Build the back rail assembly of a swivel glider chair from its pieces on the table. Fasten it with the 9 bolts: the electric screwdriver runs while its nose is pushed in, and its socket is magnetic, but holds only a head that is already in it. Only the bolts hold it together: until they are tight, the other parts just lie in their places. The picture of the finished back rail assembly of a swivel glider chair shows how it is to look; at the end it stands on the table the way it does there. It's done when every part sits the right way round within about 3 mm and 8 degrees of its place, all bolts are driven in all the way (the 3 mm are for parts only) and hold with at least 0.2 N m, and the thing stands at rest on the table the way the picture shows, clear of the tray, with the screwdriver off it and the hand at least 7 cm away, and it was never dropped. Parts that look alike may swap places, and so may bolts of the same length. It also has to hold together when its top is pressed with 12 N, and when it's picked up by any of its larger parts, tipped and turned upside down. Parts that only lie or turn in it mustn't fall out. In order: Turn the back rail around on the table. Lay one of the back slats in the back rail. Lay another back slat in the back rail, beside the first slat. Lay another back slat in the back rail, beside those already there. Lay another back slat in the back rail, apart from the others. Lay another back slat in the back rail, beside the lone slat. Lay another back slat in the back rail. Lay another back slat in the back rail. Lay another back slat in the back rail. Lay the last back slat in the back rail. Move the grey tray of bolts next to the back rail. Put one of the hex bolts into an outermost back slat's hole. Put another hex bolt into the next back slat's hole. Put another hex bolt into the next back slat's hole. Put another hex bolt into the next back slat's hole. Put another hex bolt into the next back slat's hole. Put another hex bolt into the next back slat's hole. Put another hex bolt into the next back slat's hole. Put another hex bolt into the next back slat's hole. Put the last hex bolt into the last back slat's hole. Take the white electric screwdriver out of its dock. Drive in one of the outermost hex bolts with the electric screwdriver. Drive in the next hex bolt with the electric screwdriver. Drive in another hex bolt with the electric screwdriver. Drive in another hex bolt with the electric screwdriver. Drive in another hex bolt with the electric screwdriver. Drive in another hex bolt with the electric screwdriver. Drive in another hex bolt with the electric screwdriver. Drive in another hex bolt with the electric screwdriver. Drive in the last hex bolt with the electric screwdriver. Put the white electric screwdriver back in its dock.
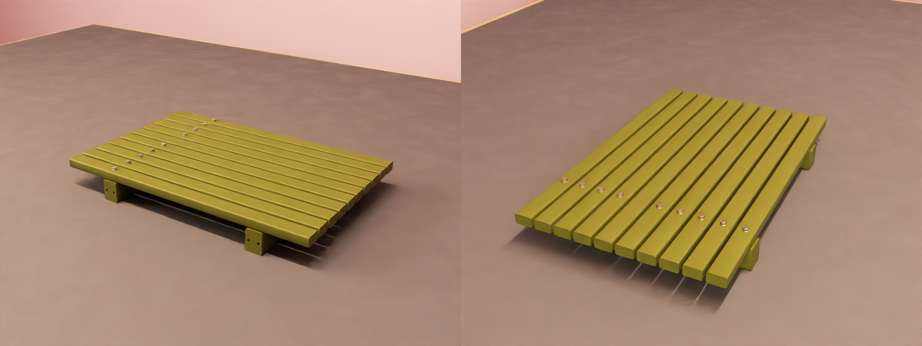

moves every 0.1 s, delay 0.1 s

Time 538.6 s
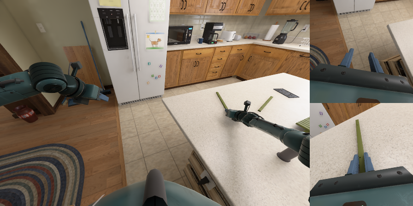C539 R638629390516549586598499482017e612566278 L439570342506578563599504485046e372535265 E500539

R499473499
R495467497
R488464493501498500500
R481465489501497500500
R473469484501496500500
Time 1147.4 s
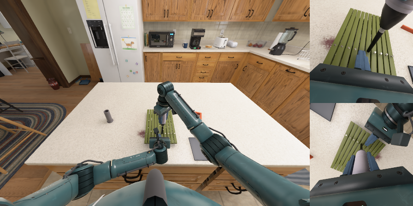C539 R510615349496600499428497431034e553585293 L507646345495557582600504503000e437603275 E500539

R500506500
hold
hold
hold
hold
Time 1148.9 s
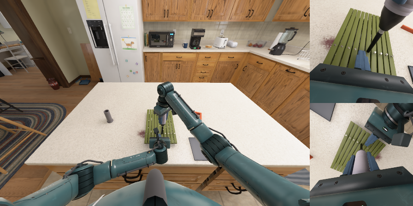C539 R510615349496600499428497431034e553586293 L507646345495557582600504503000e437603275 E500539

hold
hold
hold
hold
hold
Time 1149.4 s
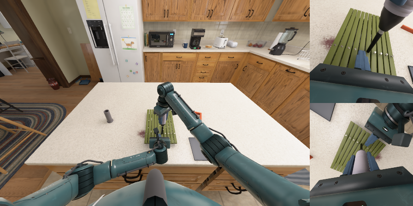C539 R510616349496600499428497431034e553586293 L507646345495557582600504503000e437603275 E500539

hold
hold
hold
hold
hold
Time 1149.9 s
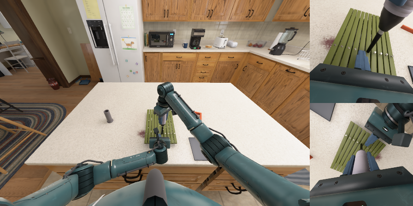C539 R510616349496600499428497431034e553586293 L507646345495557582600504503000e437603275 E500539

R500506500
hold
hold
hold
R500506500
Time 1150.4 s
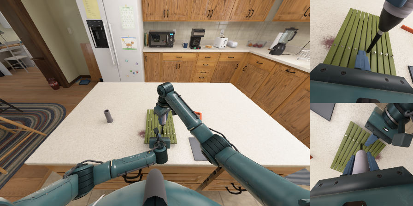C539 R510616349496600499428497431034e553586293 L507646345495557582600504503000e437603275 E500539

hold
hold
hold
R500506500
hold
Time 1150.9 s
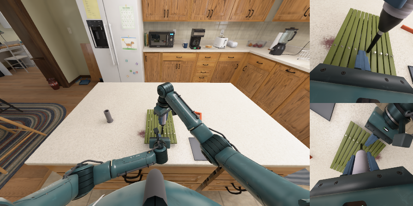C539 R510616349496600499429497430034e553586293 L507646345495557582600504503000e437603275 E500539

hold
hold
R500506500
hold
hold
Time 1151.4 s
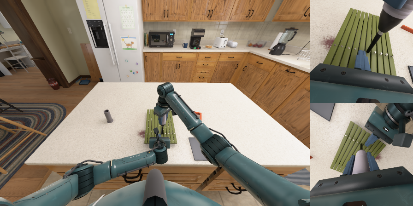C539 R510616349496600499428497431034e553586293 L507646345495557582600504503000e437603275 E500539

hold
hold
hold
hold
hold
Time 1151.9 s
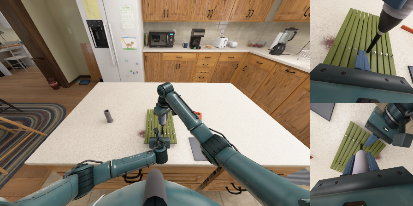C539 R510616349496600499428497431034e553586293 L507646345495557582600504503000e437603275 E500539

hold
hold
Re496504496
hold
hold
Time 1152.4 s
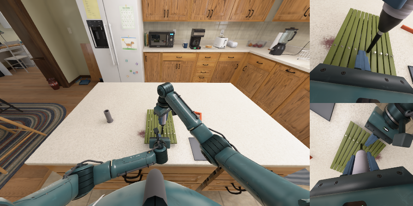C539 R510616349496600499428497431034e553586293 L507646345495557582600504503000e437603275 E500539

L499507499
hold
hold
hold
hold
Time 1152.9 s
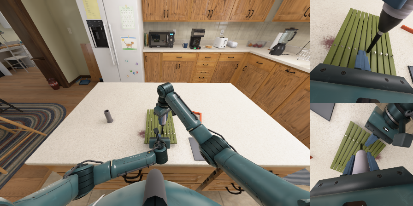C539 R510617349496600499428497431034e552587292 L507646346495557582600504503000e437603275 E500539

hold
hold
hold
hold
hold
